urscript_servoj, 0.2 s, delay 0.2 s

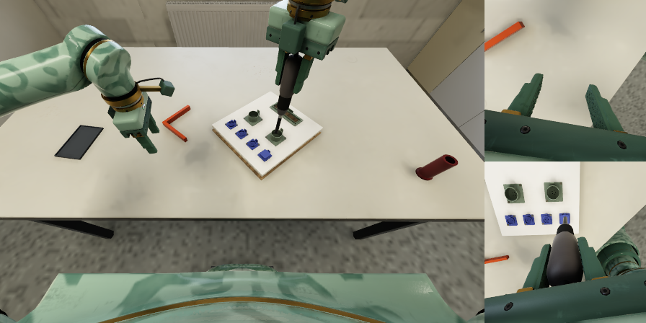R joints 128 25 -105 92 -98 104 -110, 509 -99 290, 0 0 -100, -63 -78 -1, 34. L joints 93 53 -83 113 -132 113 -58, 470 240 149, 0 0 -100, -99 -16 0, 60. Torso joints 258. Base. Head 0 58. Camera 169 0 517, 53 0 -85, 0 -100 0
servoj([2.2420, 0.4313, -1.8320, 1.6112, -1.7104, 1.8139, -1.9168]) # right
rq_move(176) # right
servoj([1.6179, 0.9212, -1.4472, 1.9690, -2.2985, 1.9753, -1.0130]) # left
rq_move(117) # left
set_torso([0.258])
set_base([0.000, 0.000, 0.0000])
set_head([0.0002, 1.0129])

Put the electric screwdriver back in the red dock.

servoj([2.3102, 0.7024, -1.8994, 1.7651, -1.7465, 1.8544, -1.9363]) # right
rq_move(255) # right
servoj([1.6183, 0.9211, -1.4476, 1.9702, -2.2994, 1.9761, -1.0120]) # left
set_base([0.000, 0.000, 0.0001])
